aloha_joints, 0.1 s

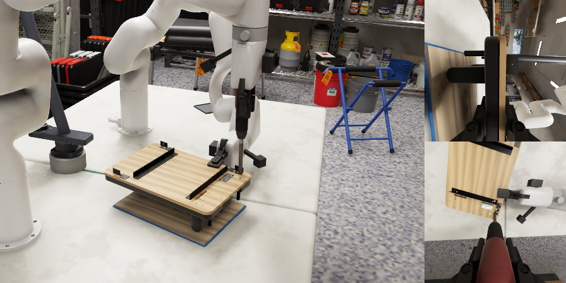R joints -8 10 43 99 -7 72 -143, 514 -61 284, 3 3 -100, 3 100 3, 33. L joints 9 38 7 123 94 82 -72, 444 -22 89, -13 -99 -4, -1 -4 100, 24. Camera 670 -1010 610, -22 89 -40, 96 26 5
[0.159, 0.657, 0.115, 2.151, 1.647, 1.424, -1.249, 0.27, -0.148, 0.179, 0.743, 1.724, -0.122, 1.248, -2.490, 0.38]

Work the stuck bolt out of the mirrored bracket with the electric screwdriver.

[0.164, 0.657, 0.115, 2.154, 1.648, 1.412, -1.248, 0.00, -0.166, 0.170, 0.739, 1.740, -0.093, 1.232, -2.514, 0.00]
